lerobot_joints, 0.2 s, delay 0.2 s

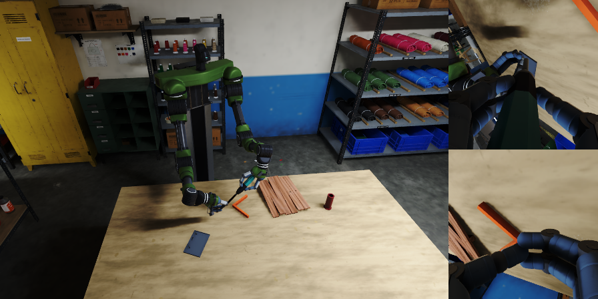R joints 23 31 73 69 -94 122, 651 -275 867, 1 53 -85, -57 -69 -44, 0, tips 0 -4 129, 12 3 130, -12 3 131. L joints -20 46 71 13 -93 -102, 676 -135 980, -16 -78 -61, 64 39 -66, 18, tips 0 18 144, 12 -17 146, -12 -17 146. Torso joints 538. Base. Camera 1522 -848 2000, -68 47 -57, 57 82 -1
{"right_j1.pos": 22.8, "right_j2.pos": 31.4, "right_j3.pos": 72.9, "right_j4.pos": 69.0, "right_j5.pos": -94.2, "right_j6.pos": 121.7, "right_grip.pos": 0, "right_thumb_x.pos": 0.0, "right_thumb_y.pos": -3.8, "right_thumb_z.pos": 128.5, "right_index_x.pos": 11.5, "right_index_y.pos": 3.3, "right_index_z.pos": 130.5, "right_middle_x.pos": -11.5, "right_middle_y.pos": 2.8, "right_middle_z.pos": 130.9, "left_j1.pos": -19.8, "left_j2.pos": 45.7, "left_j3.pos": 71.2, "left_j4.pos": 13.0, "left_j5.pos": -92.8, "left_j6.pos": -101.7, "left_grip.pos": 14, "left_thumb_x.pos": 0.0, "left_thumb_y.pos": 18.2, "left_thumb_z.pos": 144.4, "left_index_x.pos": 11.5, "left_index_y.pos": -17.4, "left_index_z.pos": 146.2, "left_middle_x.pos": -11.5, "left_middle_y.pos": -16.8, "left_middle_z.pos": 145.7, "t1.pos": 537.5, "forward.pos": 0.0, "left.pos": 0.0, "turn_left.pos": 0.0}

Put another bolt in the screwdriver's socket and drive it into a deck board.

{"right_j1.pos": 25.1, "right_j2.pos": 33.4, "right_j3.pos": 74.9, "right_j4.pos": 69.8, "right_j5.pos": -97.6, "right_j6.pos": 124.7, "right_grip.pos": 0, "right_thumb_x.pos": 0.0, "right_thumb_y.pos": -4.8, "right_thumb_z.pos": 129.5, "right_index_x.pos": 11.5, "right_index_y.pos": 3.3, "right_index_z.pos": 129.5, "right_middle_x.pos": -11.5, "right_middle_y.pos": 2.7, "right_middle_z.pos": 129.7, "left_j1.pos": -19.8, "left_j2.pos": 45.7, "left_j3.pos": 71.3, "left_j4.pos": 13.1, "left_j5.pos": -92.9, "left_j6.pos": -101.7, "left_grip.pos": 2, "left_thumb_x.pos": 0.0, "left_thumb_y.pos": -3.9, "left_thumb_z.pos": 134.3, "left_index_x.pos": 11.5, "left_index_y.pos": 4.3, "left_index_z.pos": 136.5, "left_middle_x.pos": -11.5, "left_middle_y.pos": 2.6, "left_middle_z.pos": 137.2, "t1.pos": 537.6, "forward.pos": 0.1, "left.pos": 0.1, "turn_left.pos": 0.0}
